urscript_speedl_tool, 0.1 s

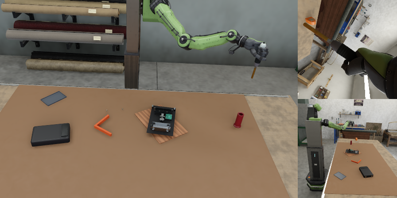R 628 660 1269, 13 6 -99, 99 4 13, 0, tips 35 64 102, 20 38 67, 6 37 66, -10 36 60. Base. Camera 1953, 3 60 80, 100 -4 0

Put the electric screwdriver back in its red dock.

speedl(in_tool([0.115, 0.006, 0.015, 0.00, 0.00, 0.00]), a=5)
rq_move(255)
set_thumb([0.000, 0.000, 0.000])
set_index([0.000, 0.000, 0.000])
set_middle([0.000, 0.000, 0.000])
set_ring([0.000, 0.000, 0.000])
set_base([0.000, 0.000, 0.00])
